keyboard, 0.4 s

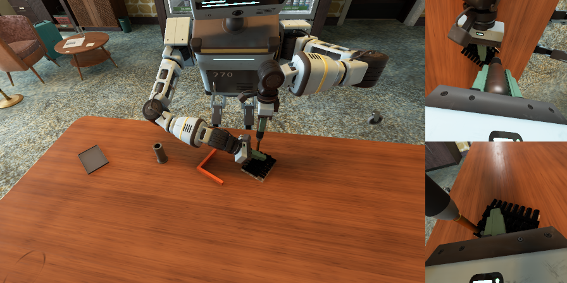R 173 675 506, 87 49 -7, -8 0 -100, 0. L 160 534 556, 0 100 0, 15 0 99, 34. Base. Camera 717, -4 74 67, 100 5 0

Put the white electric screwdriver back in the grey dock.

L> d1 r20 x34
